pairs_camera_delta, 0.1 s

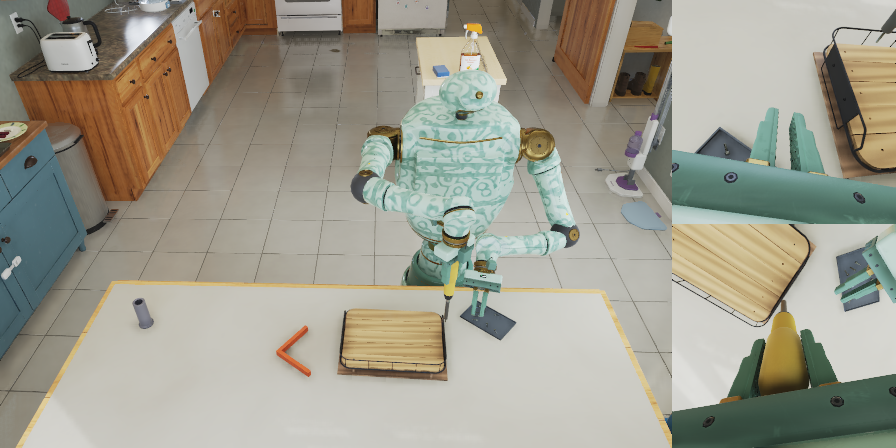R 310 139 1454, 4 80 60, 75 -42 50, 34. L 430 267 1637, -23 94 -26, -94 -15 30, 13. Base. Camera 1305, -4 -80 -60

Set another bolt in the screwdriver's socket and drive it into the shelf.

R: position x=-49 y=+7 z=+4 rotation rx=+0.2 ry=+0.0 rz=+0.1 grip=-34 | L: position x=+15 y=-3 z=+27 rotation rx=+20.9 ry=+5.0 rz=-7.1 | base forward=+0 left=+0 turn_left=+0.0
